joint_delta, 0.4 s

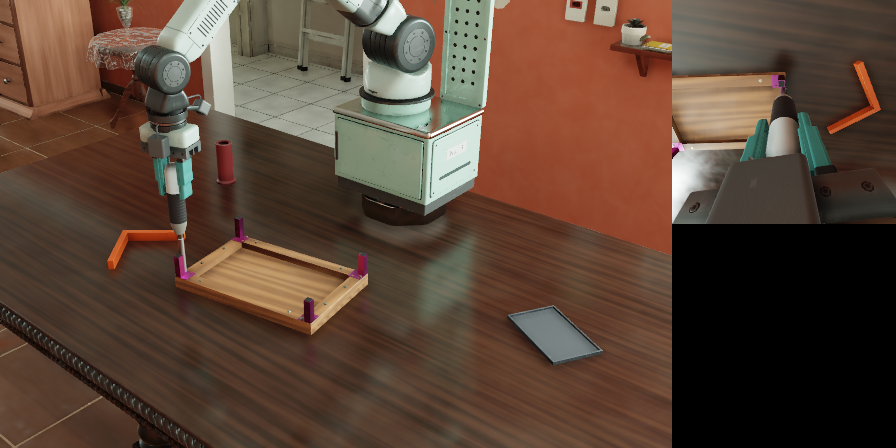R joints 12 45 4 87 -4 48 -25, 541 -123 200, 0 0 -100, 31 -95 0, 33. Camera 1365 983 815, -67 -58 -46, -65 76 0

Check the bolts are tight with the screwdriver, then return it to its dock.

R501503500504500491500467
